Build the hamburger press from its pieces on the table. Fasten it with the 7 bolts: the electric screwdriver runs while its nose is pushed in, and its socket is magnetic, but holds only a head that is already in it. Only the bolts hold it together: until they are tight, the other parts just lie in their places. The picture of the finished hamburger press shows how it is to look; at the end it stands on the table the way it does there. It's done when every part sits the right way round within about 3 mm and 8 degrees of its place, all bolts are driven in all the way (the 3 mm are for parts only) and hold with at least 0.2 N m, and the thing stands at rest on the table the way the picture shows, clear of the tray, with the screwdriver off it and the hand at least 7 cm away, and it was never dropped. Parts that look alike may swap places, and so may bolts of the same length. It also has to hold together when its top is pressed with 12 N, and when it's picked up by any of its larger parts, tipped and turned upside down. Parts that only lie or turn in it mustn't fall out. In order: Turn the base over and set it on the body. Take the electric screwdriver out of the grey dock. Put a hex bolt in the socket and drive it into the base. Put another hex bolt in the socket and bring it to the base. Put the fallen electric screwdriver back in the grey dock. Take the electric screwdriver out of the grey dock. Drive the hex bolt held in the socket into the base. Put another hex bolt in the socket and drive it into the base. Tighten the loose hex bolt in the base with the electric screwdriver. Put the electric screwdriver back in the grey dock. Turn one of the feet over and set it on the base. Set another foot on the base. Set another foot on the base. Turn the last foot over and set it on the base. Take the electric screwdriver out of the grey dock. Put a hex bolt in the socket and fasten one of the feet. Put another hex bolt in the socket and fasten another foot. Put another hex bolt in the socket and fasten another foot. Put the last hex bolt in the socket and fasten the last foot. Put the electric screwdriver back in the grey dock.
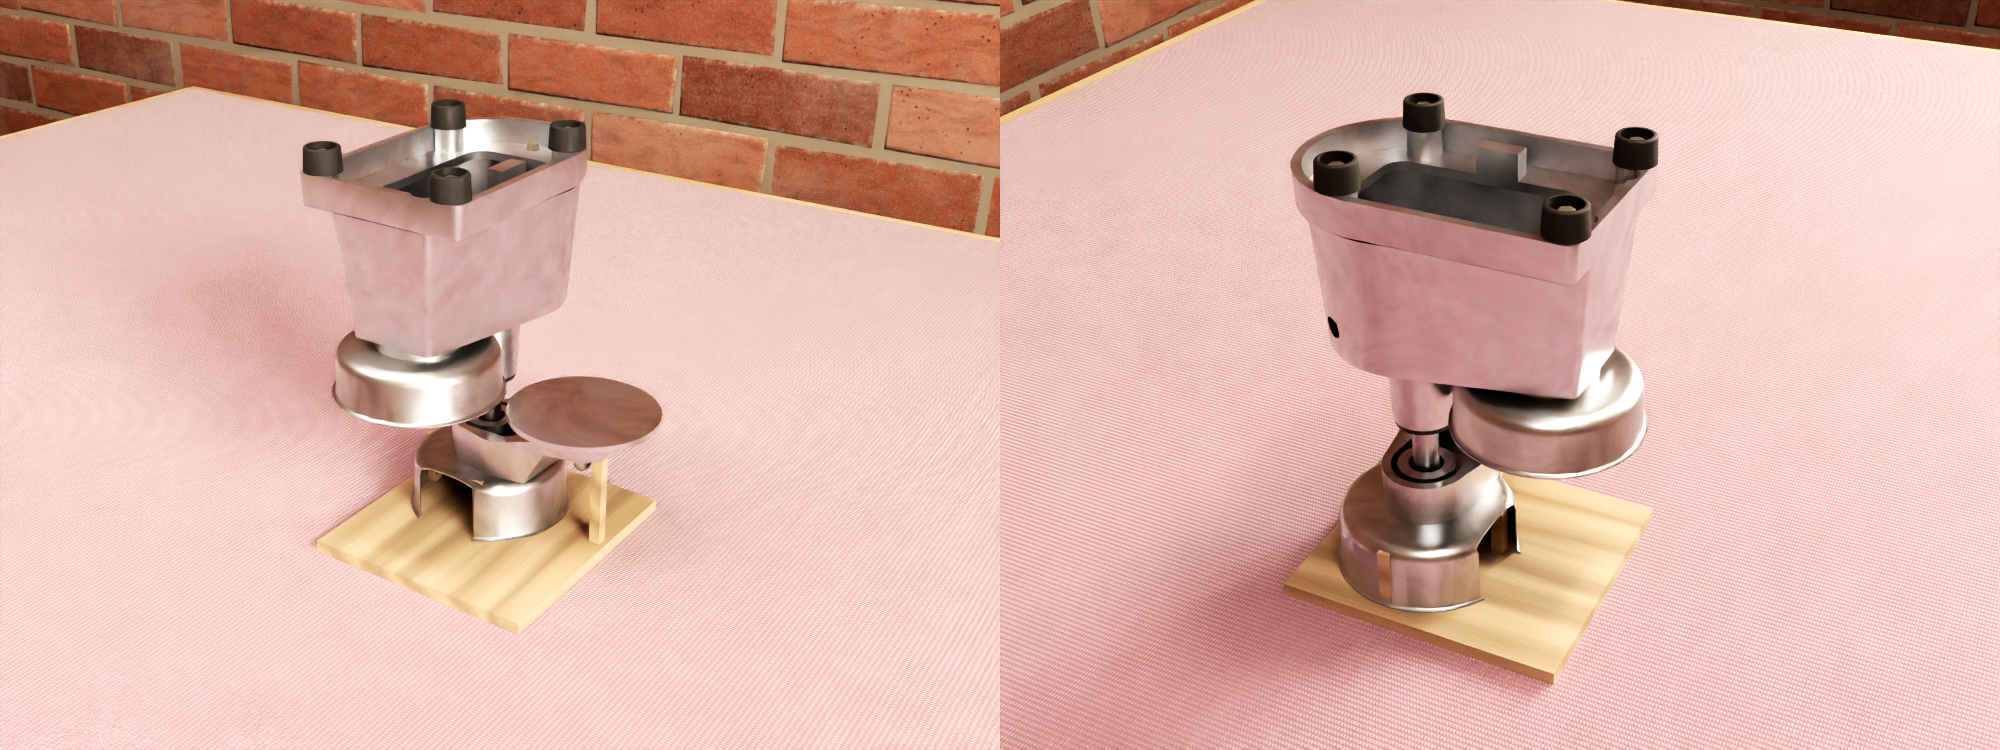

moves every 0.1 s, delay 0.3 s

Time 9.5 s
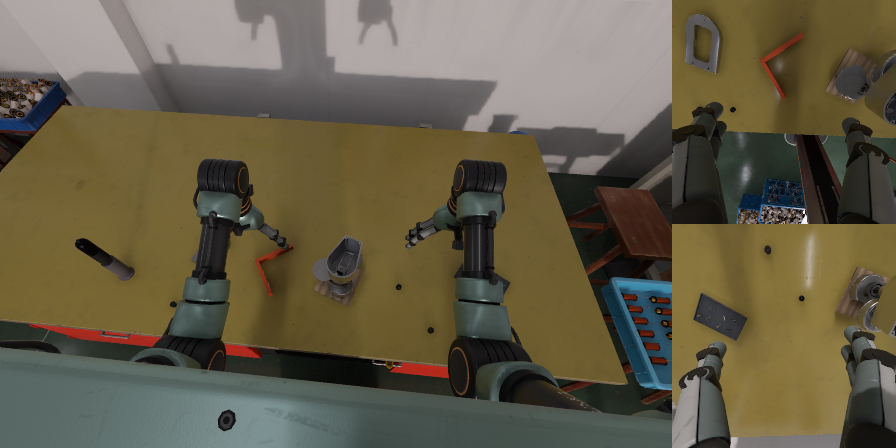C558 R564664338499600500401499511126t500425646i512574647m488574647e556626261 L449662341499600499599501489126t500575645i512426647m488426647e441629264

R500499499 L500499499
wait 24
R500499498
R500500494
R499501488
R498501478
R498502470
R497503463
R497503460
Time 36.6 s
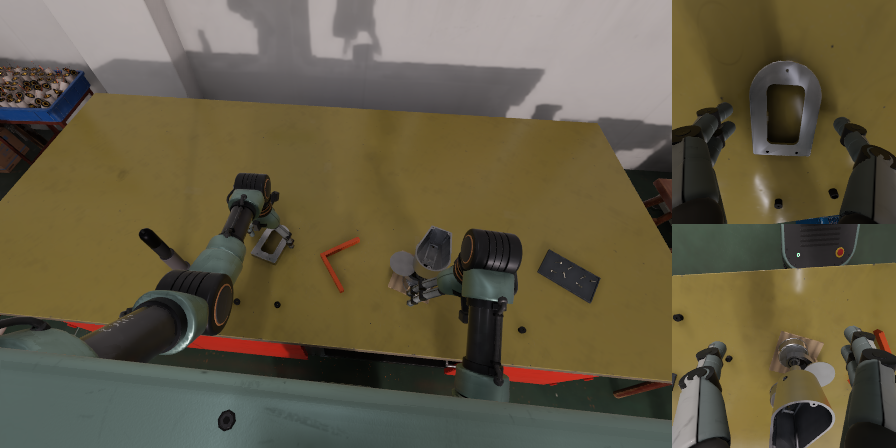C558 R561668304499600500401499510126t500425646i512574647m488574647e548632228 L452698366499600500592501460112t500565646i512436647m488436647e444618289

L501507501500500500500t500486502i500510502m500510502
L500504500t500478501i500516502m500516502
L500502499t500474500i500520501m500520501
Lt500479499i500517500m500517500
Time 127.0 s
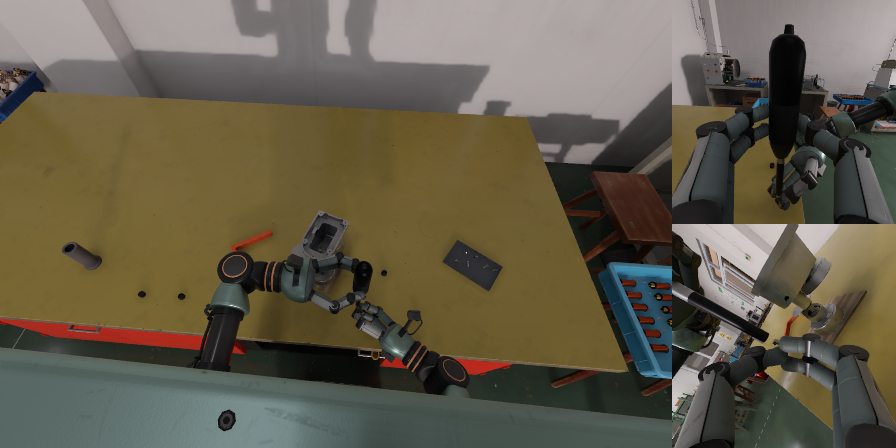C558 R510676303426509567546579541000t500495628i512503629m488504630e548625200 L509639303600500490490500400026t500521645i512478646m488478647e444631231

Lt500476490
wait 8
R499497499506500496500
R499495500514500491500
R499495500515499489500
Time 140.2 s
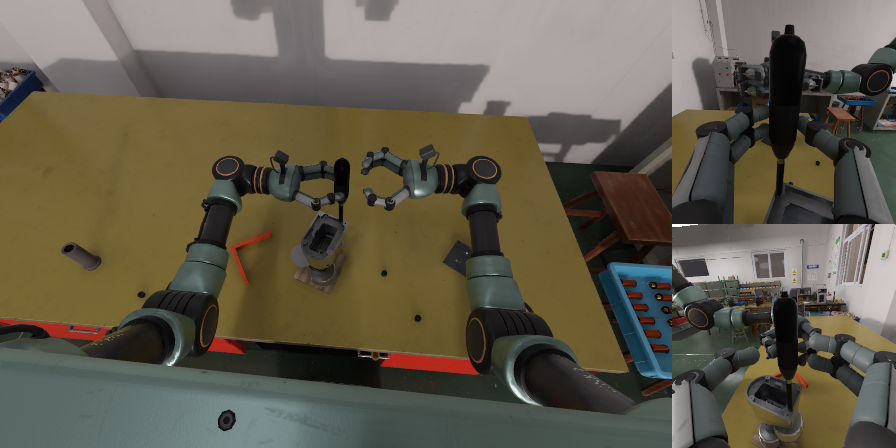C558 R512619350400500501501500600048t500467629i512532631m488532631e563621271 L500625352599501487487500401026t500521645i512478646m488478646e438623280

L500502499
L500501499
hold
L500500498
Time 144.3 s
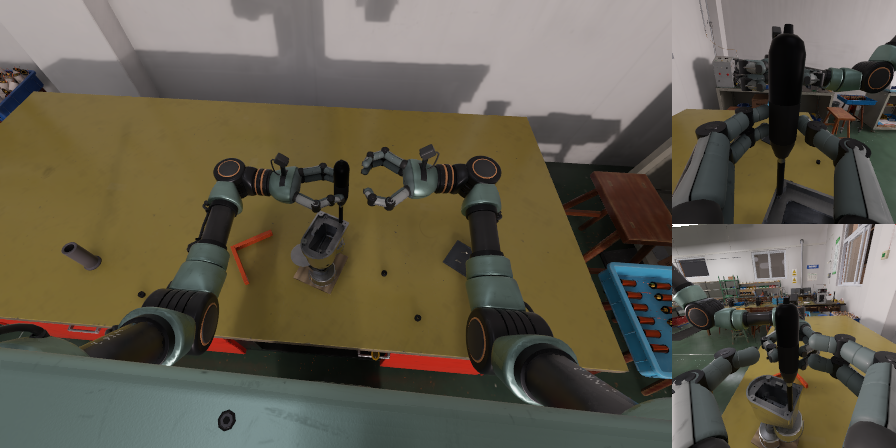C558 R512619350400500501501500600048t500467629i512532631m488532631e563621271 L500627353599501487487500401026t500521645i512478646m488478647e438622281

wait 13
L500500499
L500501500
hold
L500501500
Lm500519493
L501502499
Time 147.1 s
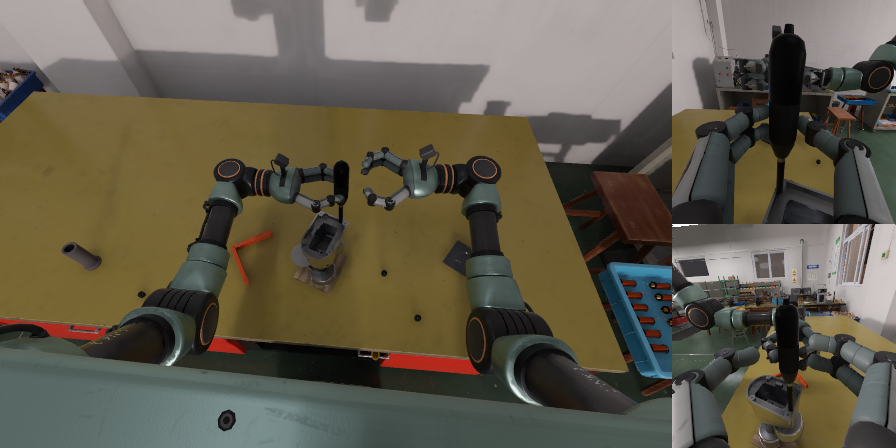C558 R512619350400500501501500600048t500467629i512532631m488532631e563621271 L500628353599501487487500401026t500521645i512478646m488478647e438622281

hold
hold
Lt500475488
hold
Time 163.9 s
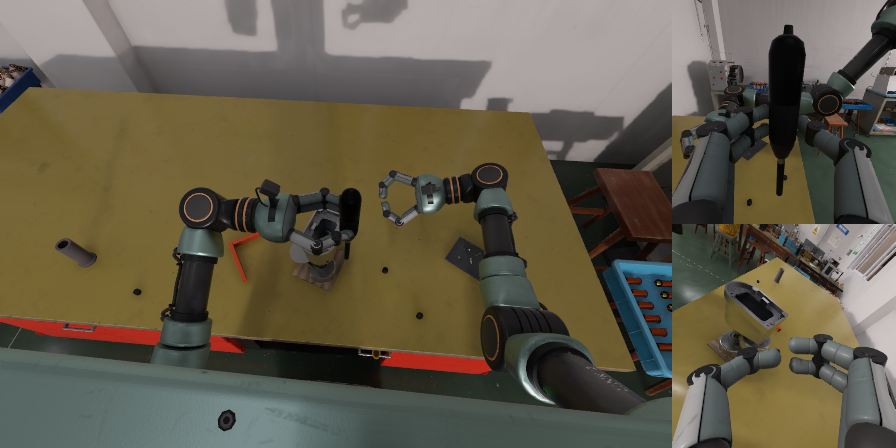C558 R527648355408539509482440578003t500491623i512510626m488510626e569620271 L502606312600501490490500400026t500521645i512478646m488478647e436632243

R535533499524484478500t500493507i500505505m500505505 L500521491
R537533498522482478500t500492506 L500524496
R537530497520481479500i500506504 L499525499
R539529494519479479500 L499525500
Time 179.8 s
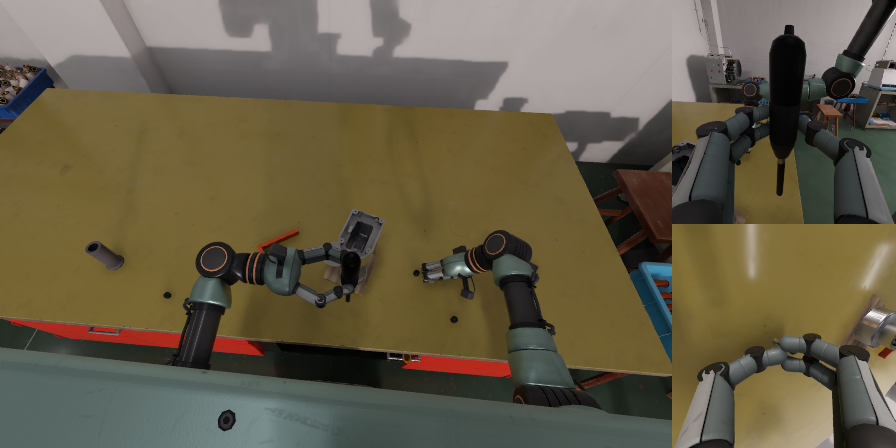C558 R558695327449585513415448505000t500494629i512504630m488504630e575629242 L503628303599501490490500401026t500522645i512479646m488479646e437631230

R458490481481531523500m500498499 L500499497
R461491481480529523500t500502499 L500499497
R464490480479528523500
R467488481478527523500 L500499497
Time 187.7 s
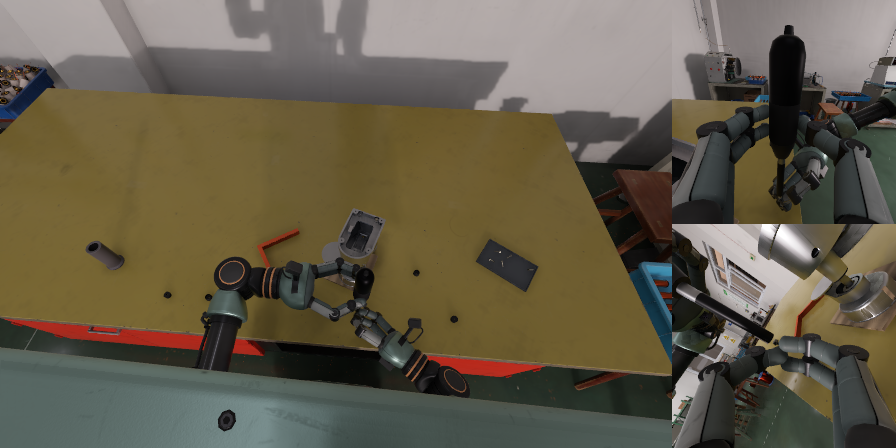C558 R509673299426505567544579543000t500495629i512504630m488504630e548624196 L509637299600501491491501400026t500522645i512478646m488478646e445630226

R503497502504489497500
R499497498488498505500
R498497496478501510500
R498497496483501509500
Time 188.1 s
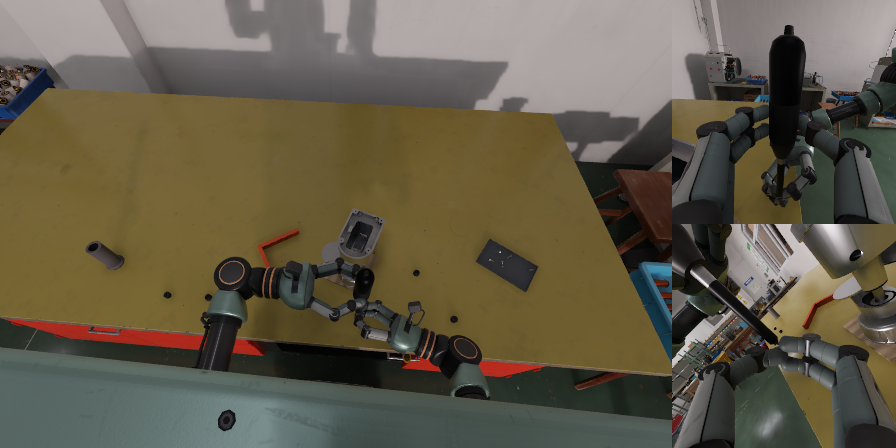C558 R509673299409505542535563569000t500495629i512504630m488504630e556629207 L509637299600501491491501400026t500522645i512478646m488478646e444630226

hold
R500501500m500498499
R500503500
R500503499
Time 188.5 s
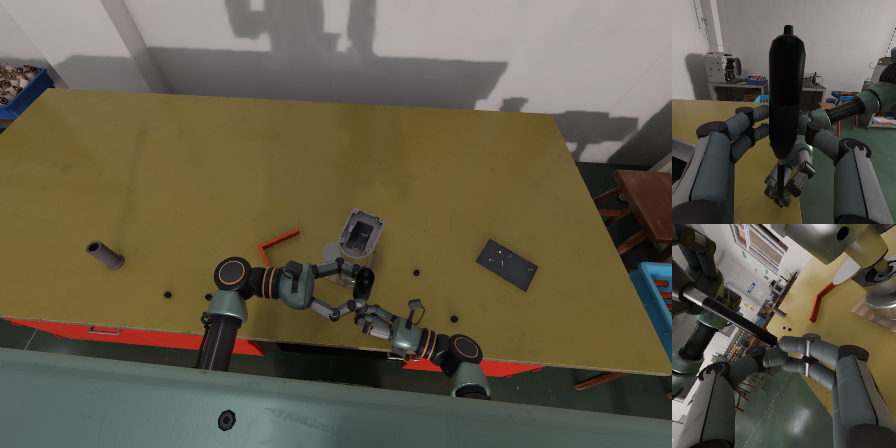C558 R509672298409504542528579554000t500495628i512504630m488504630e556629207 L509637300600501491491501400026t500522645i512478646m488478646e445630227

hold
hold
hold
hold
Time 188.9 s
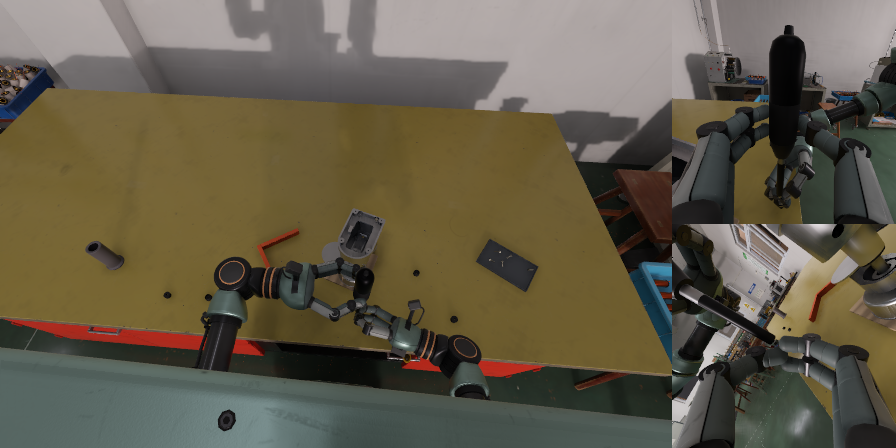C558 R509673298409504542528579554000t500495629i512504630m488504630e556629207 L509637299600501491491501400026t500522645i512478646m488478646e445630226

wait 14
R500499501509489497500
R501498503522471494500
R502497504522470494500
R503496503512482497500
R500496498495495501500
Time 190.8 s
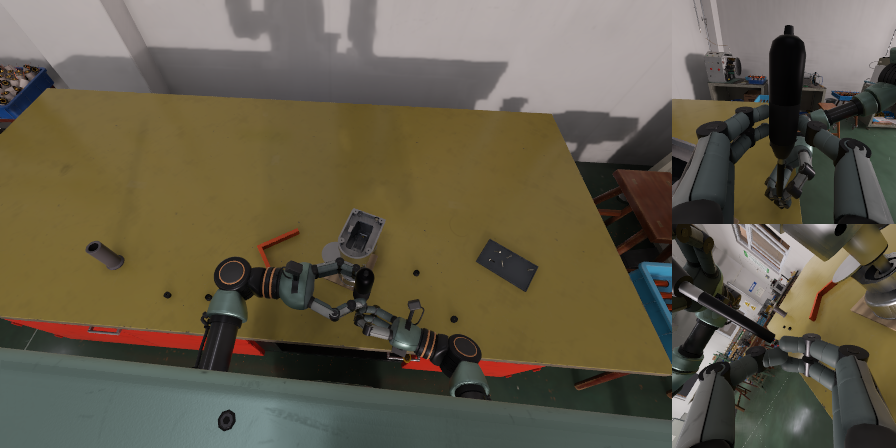C558 R509673298406503533525574563000t500495629i512504630m488504630e559631216 L509637300600501491491501400026t500522645i512478646m488478646e445630227

R499496496479499504500
R499497496477500505500
hold
R500500500
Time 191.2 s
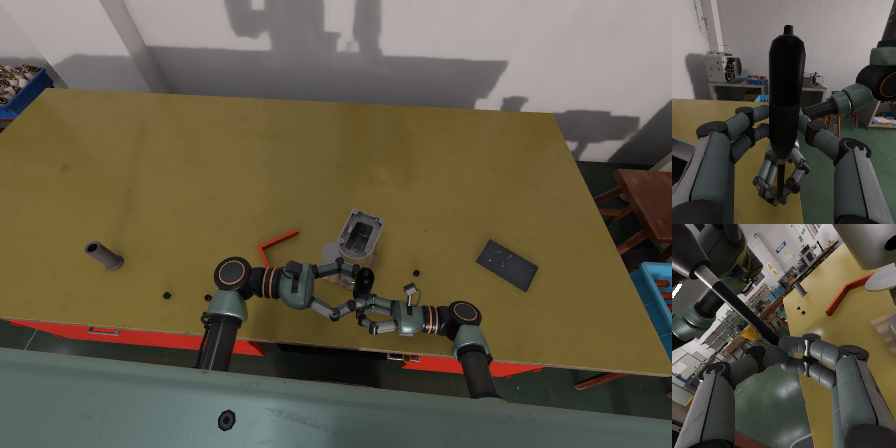C558 R509672297401503511511568573000t500495628i512504630m488504630e560632222 L509637299600501491491501400026t500522645i512478646m488478646e445630226

R500502500
R499503500
hold
hold
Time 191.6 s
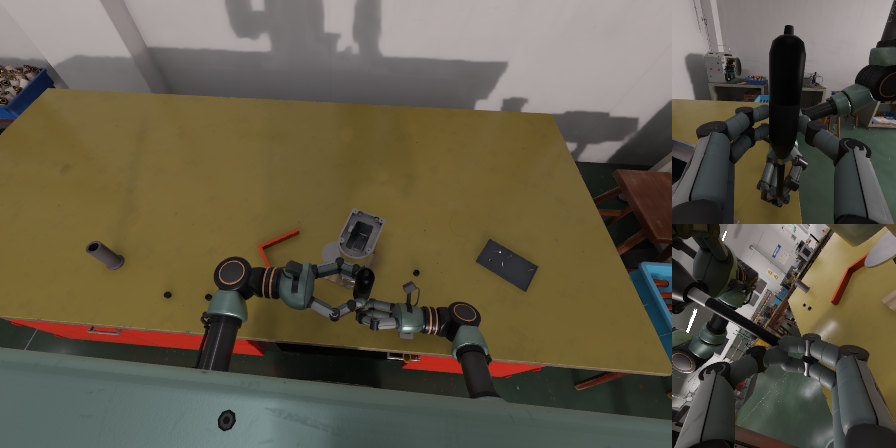C558 R509672297401501511508579561000t500495628i512504630m488504630e560632224 L509637299600501491491501400026t500522645i512478646m488478646e445630226

hold
hold
Lm500519494
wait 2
Lm500519493
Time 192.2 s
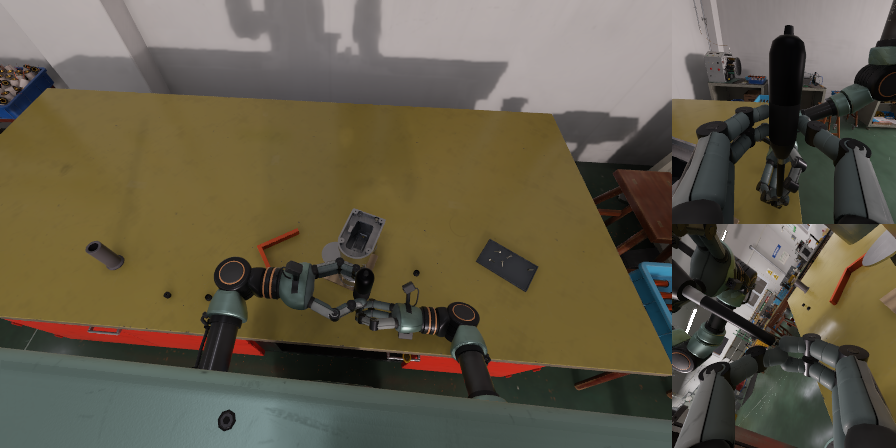C558 R509673298401501511508579561000t500495628i512504630m488504630e560632224 L509637299600501491491501400026t500522645i512478646m488478646e445630226

hold
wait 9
R501499499505496500500
R501499500518485501500
R501498501524479502500
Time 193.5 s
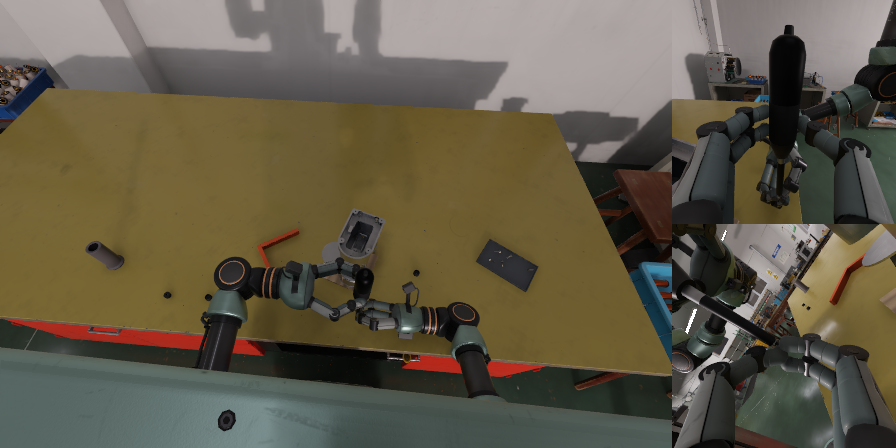C558 R509673298401501511508579561000t500495628i512504630m488504630e560632224 L509637299600501491491501400026t500521645i512478646m488478647e445630226

R500496502516486502500
R500496499500495502500
R500496497482498504500 Li500520493
R500496497475498505500
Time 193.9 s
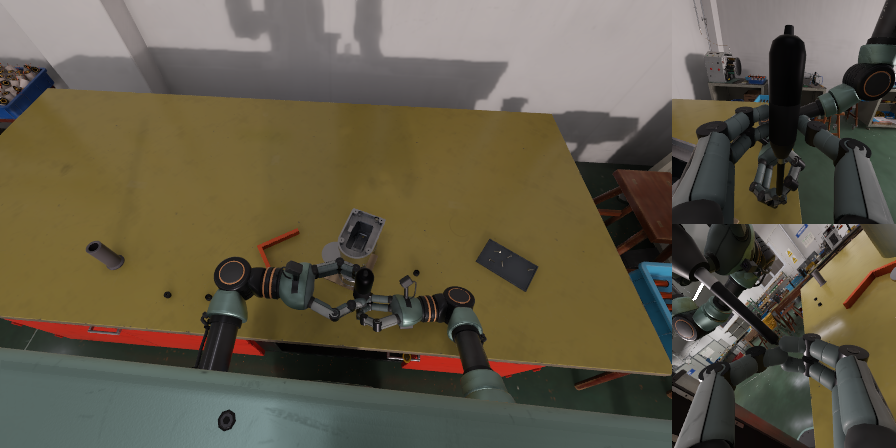C558 R510672297400499491492562578000t500495628i512504630m488504630e560632236 L509637299600501491491501400026t500521645i512478646m488478647e445630226

R499497498484499503500
R499499499
R499502499
R499503499
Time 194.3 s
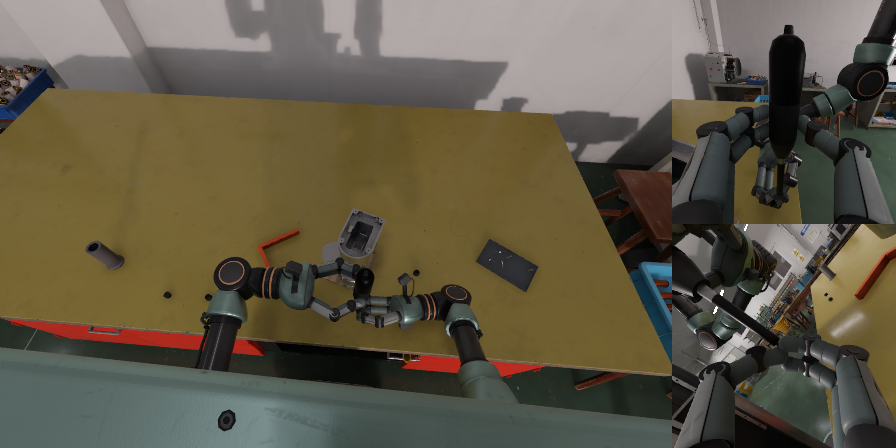C558 R510671297401491490487579560000t500495628i512504630m488504630e561632239 L509636299600501491491501400026t500521645i512478646m488478647e445630226

R500502498
hold
hold
hold
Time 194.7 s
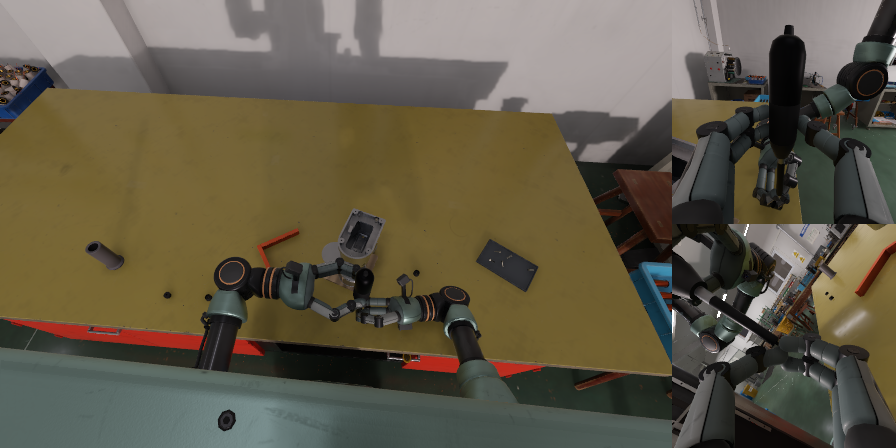C558 R509672297401491490487579560000t500495628i512504630m488504630e560632239 L509637299600501491491501400026t500521645i512478646m488478647e445630226

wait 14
R499499499501501500500
R500499499508509497500
R500499499517519493500
R500499498518526493500
R499498498514527496500
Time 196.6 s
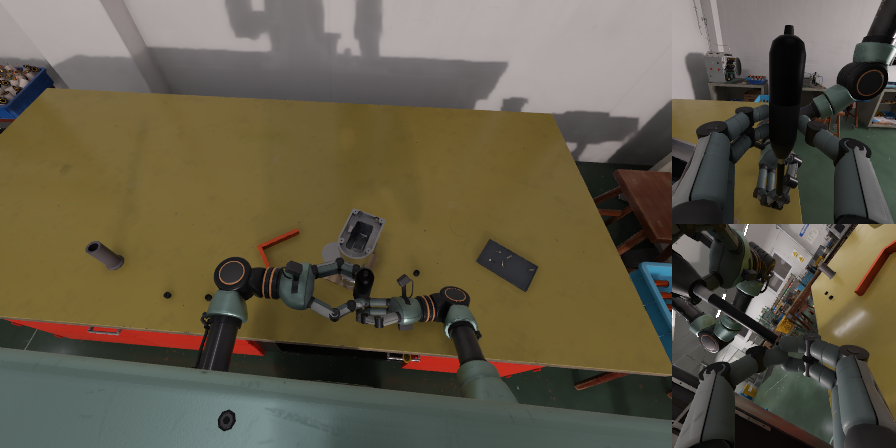C558 R509672297401492491488578562000t500495628i512504630m488504630e560632236 L509637299600501491491501400026t500521645i512478646m488478647e445630226

R499497498507519498500
R500496499502509500500
R500496501490501507500
R499497499478499514500
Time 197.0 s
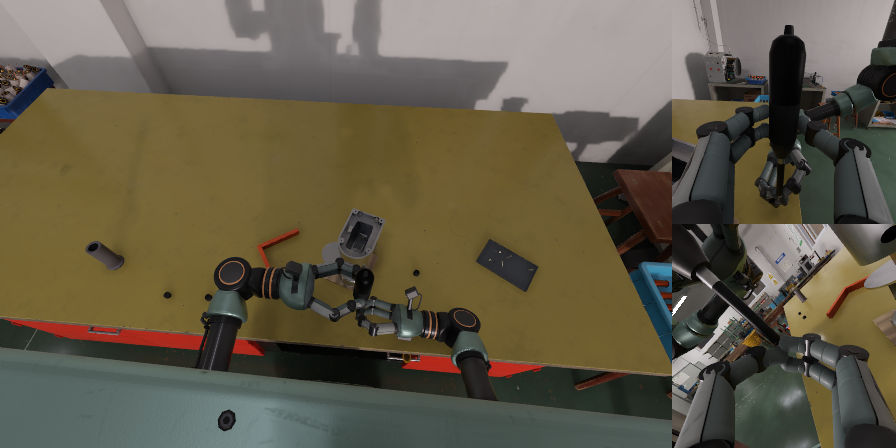C558 R509672298404500526520562576000t500495628i512504630m488504630e559631216 L509637300600501490490501400026t500521645i512478646m488478647e445630227

R499497499481499513500
hold
R500500499
R500503499
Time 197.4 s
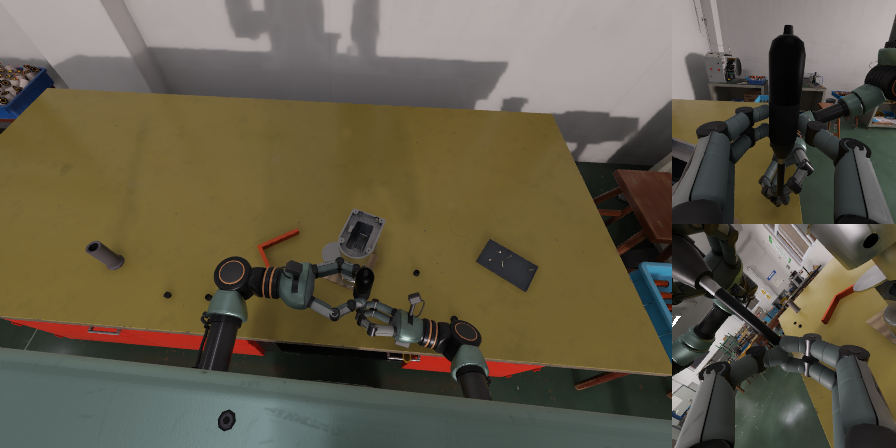C558 R509671298404493528513577563000t500495628i512504630m488504630e559631217 L509637299600501491491501400026t500521645i512478646m488478647e445630226

hold
hold
R500500499
hold
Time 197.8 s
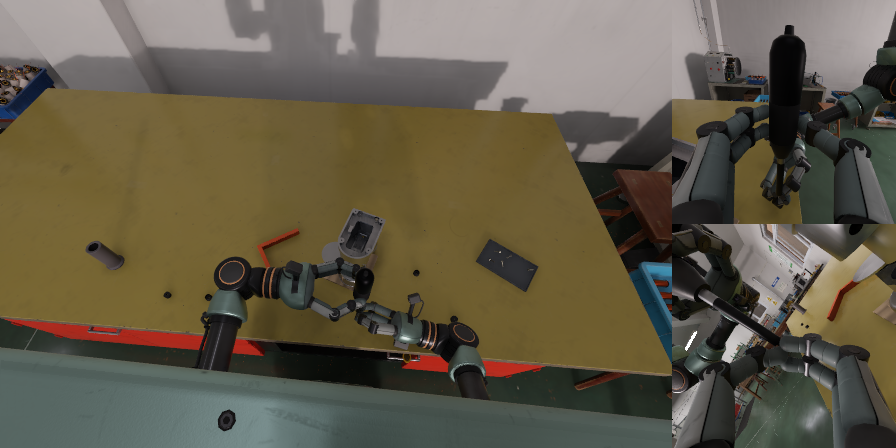C558 R509672298404491528510579561000t500495628i512504630m488504630e559631218 L509637299600501491491501400026t500521645i512478646m488478647e445630226

hold
hold
hold
Ri500498499
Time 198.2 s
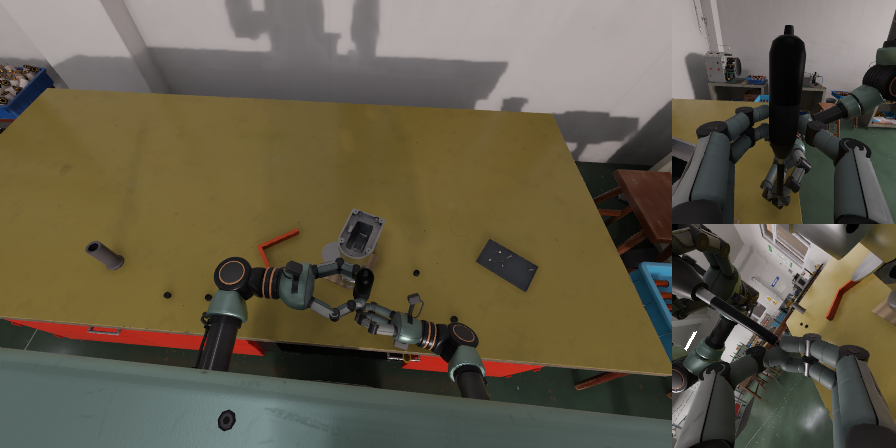C558 R509672298404491528510579561000t500495629i512504630m488504630e559631218 L509637299600501491491501400026t500521645i512478646m488478647e445630226

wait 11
R499500499506508496500
R498500499516525487500
R498499498519530484500
R499496496512520489500
R500495499500507501500
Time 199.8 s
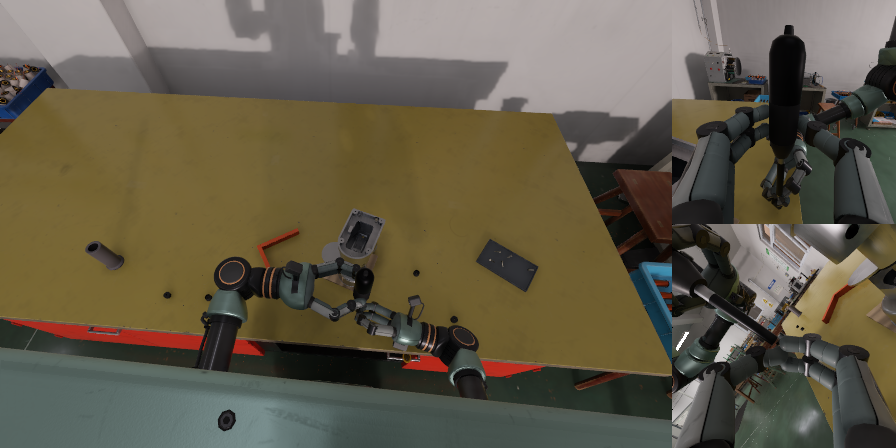C558 R509673298409495541525572565000t500495629i512504630m488504630e556630211 L509637299600501491491501400026t500521645i512478646m488478647e444630226

R499497500487500515500
R499499500483499520500
R499499499490499512500
R500501498
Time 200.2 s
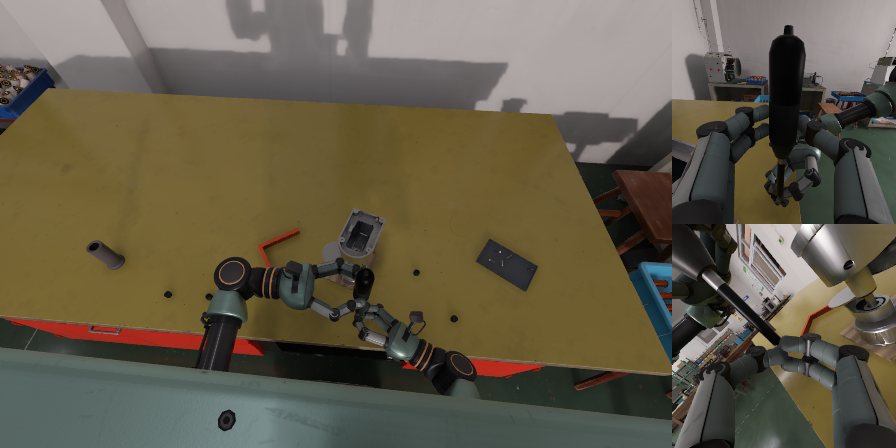C558 R509672299417495556537570561000t500495629i512504630m488504630e553627204 L509637300600501491491501400026t500521645i512478646m488478647e445630227

R500502498i500498499
R500503499
hold
hold
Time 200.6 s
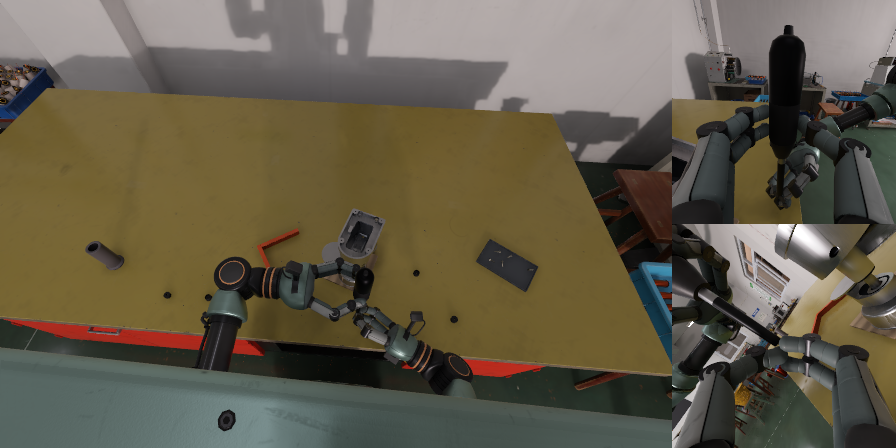C558 R509672299417491555528579555000t500495629i512504630m488504630e553628205 L509637299600501491491501400026t500521645i512478646m488478647e445630226

hold
hold
hold
R500500499t500501499i500499499m500500499
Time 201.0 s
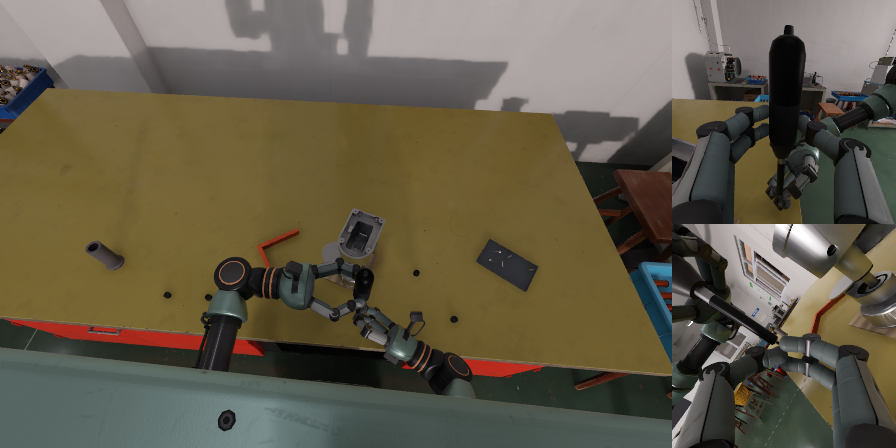C558 R509672299417491555528579555000t500495629i512504630m488504630e553628205 L509637299600501491491501400026t500521645i512478646m488478647e445630226

Rt500496500i500504500m500505501
Rt500491501i500509500m500509501
Rt500490501i500510500m500509501
Rt500493501
Rt500497500
Rm500502500
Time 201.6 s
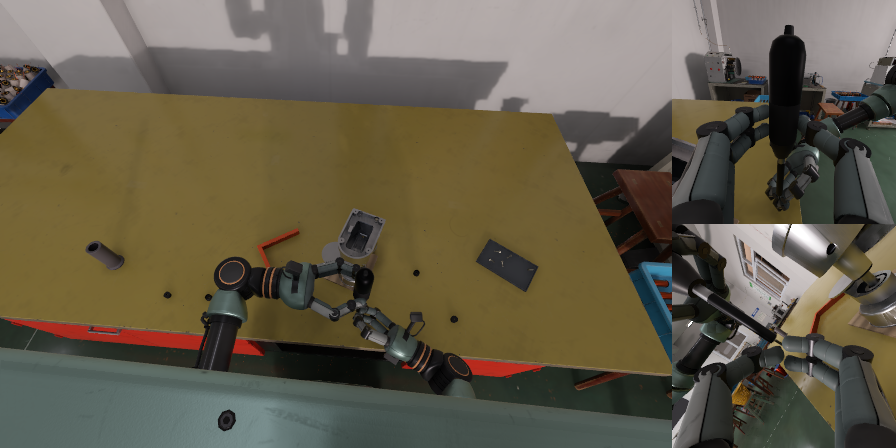C558 R509673298417491555528579555006t500488629i512510630m488510630e553628205 L509637299600501491491501400026t500521645i512478646m488478647e445630226

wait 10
R500500499 L500498499
R500502500 L500496499
R500504500 L500493499
R500505500501500500500t500498500i500502500m500502500 L500491499
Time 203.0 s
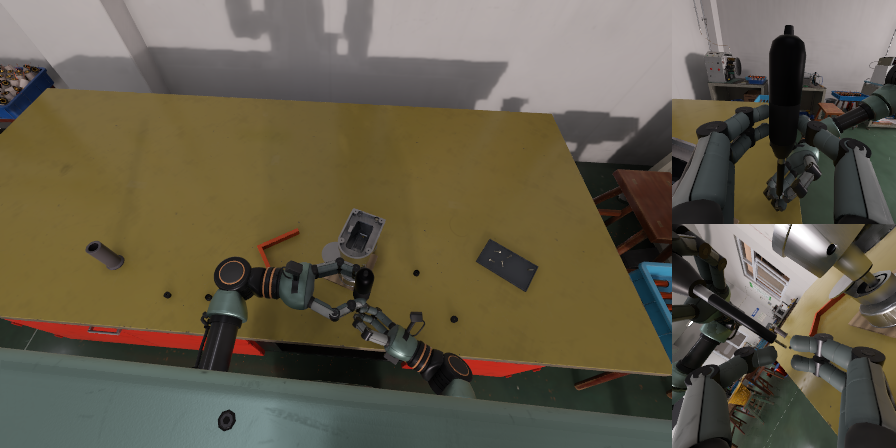C558 R509673299417491555528579555013t500485629i512514630m488514631e553628205 L509637299600501491491501400026t500521645i512478646m488478647e445630226

R502503500502499500500t500495500i500505500m500505500 L500488499
R504499501502498499500t500498500i500502500m500502500 L500485499
R509491504504497498500t500490501i500509500m500509500 L500481499
R512484507507496497500t500498500i500502500m500502500 L500477499
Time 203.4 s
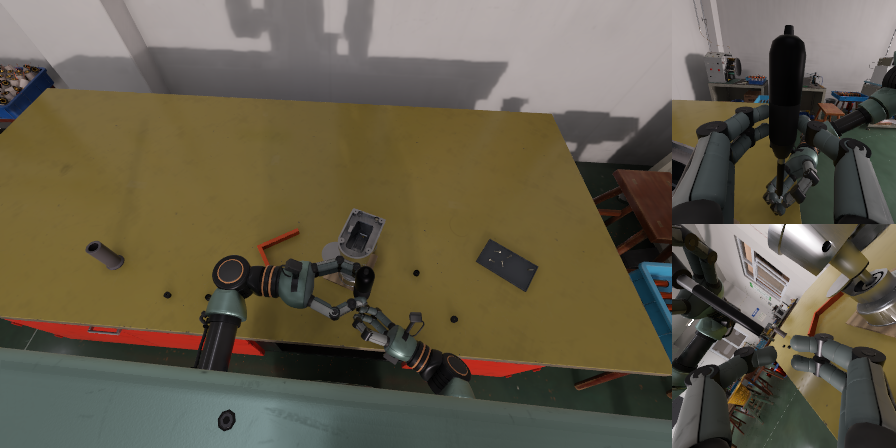C558 R509674299417490555528578556016t500483629i512516630m488516631e553629207 L509634299600501491491501400026t500521645i512478646m488478647e445630226

R516476510510495496500t500491500i500510500m500510500 L501473499
R518469511512493496500t500499500i500501500m500501500 L501471500
R520462514514492495500t500492501i500509500m500509500 L500472504
R519460516516491494500t500492500i500508500m500508500 L498477509500501500500
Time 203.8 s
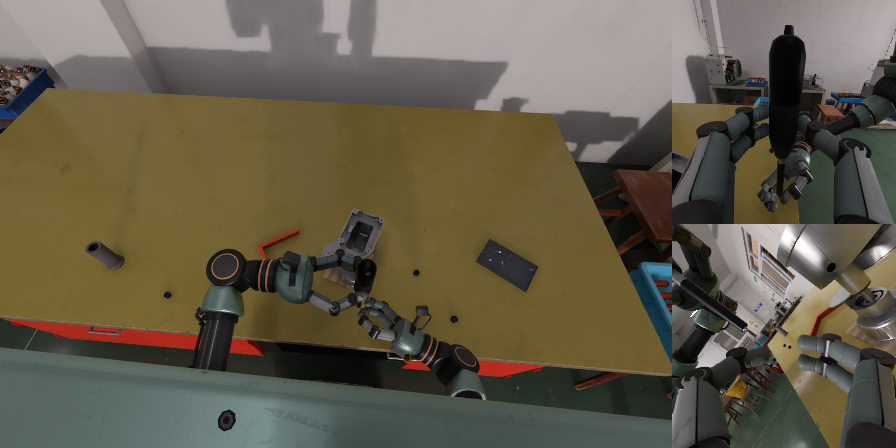C558 R514669301414489550528571564027t500477630i512521630m488521631e558629209 L509625299600501491491501400026t500521645i512478646m488478647e446630226

R516458519517491494500 L496483518
R514455521517490494500 L494489528500501499500
R510455521517490494500 L493495537500501499500
R508453521518490493500 L492498543500502500500
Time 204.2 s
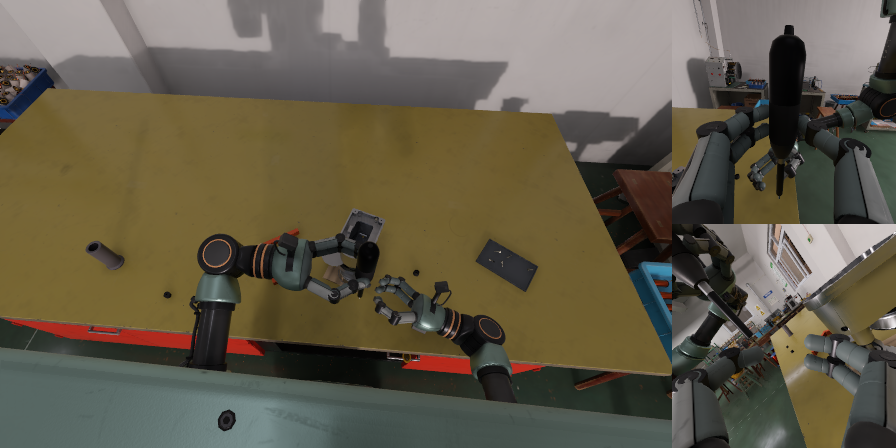C558 R521653308407488536524553581045t500468630i512530631m488530631e568630215 L508616304599501490490501401026t500521645i512478646m488478647e446631232

R505454520517490494500 L493499540
R503453520517490494500 L494500533501501500500
R499455519517490494500 L496500521
R495458519517491494500 L497500512
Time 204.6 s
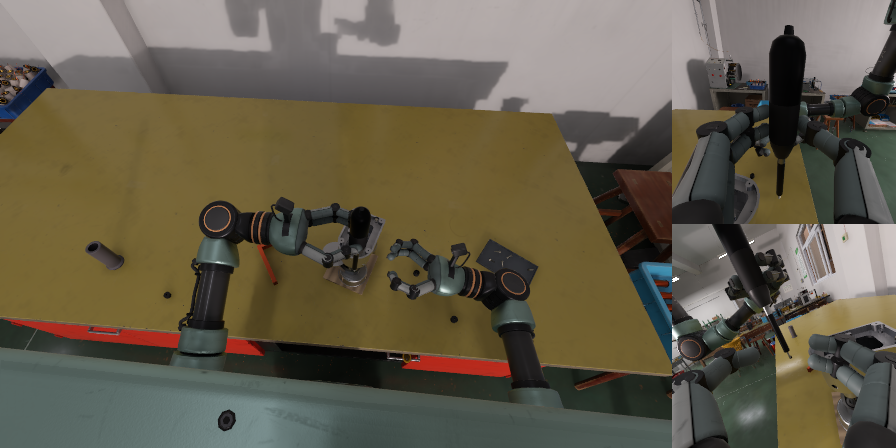C558 R525634315402491519516530594048t500467629i512532631m488532631e575630226 L506615320599501487487500401026t500521645i512478646m488478647e441632250

R489463517515492495500 L498500505500500500500
R483470512511494496500
R478480507507496497500
R477489503 L500498499
